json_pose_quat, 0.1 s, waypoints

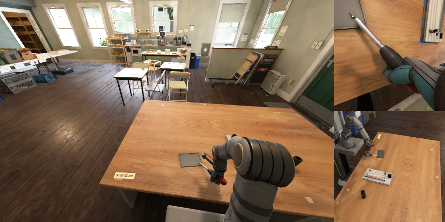R 304 -49 40, -59 36 -72, 31 -73 -61, 0, tips 30 55 85, 17 30 60, 5 29 59. Base. Camera 26 170 732, 80 11 -59, 13 -99 0
{"arm": {"position": [0.304, -0.049, 0.040], "rotation": [0.273, -0.894, -0.248, 0.254], "gripper": 0.000, "thumb": [0.030, 0.055, 0.085], "index": [0.017, 0.030, 0.060], "middle": [0.005, 0.029, 0.059]}, "base": [0.000, 0.000, 0.000]}

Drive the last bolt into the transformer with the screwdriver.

{"arm": {"position": [0.307, -0.046, 0.030], "rotation": [0.272, -0.895, -0.247, 0.254], "thumb": [0.028, 0.061, 0.083], "index": [0.018, 0.037, 0.045], "middle": [0.005, 0.039, 0.046]}, "base": [0.000, 0.001, 0.000]}
